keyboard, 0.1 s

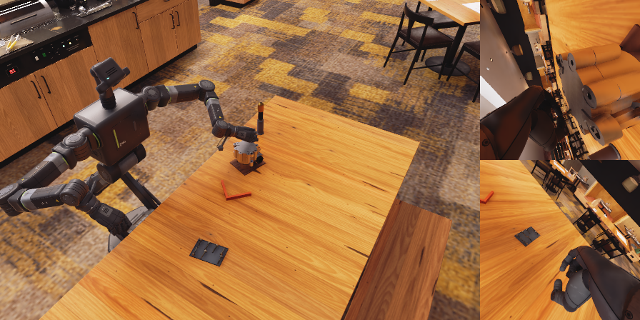R -466 1079 808, 0 100 0, 98 0 -22, 8, tips 18 31 106, 18 64 108, 7 44 74, -10 40 66, -21 39 60. L 51 1225 1527, 46 51 73, -84 -2 54, 0, tips 18 -37 106, 19 -53 108, 7 -45 63, -10 -43 56, -22 -42 51. Base. Camera 1383, -1 67 74, 100 2 0

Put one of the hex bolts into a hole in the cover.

L> a1 s2 i3 l2
